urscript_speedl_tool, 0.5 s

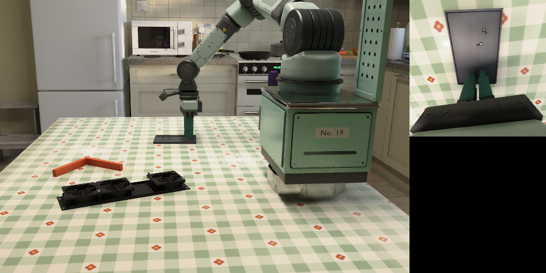R -53 375 1470, 0 100 0, -18 0 98, 12. Camera 400, 0 25 97, 100 -1 0

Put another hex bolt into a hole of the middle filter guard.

speedl(in_tool([-0.001, 0.000, 0.019, 0.00, 0.00, 0.02]), a=5)
rq_move(255)
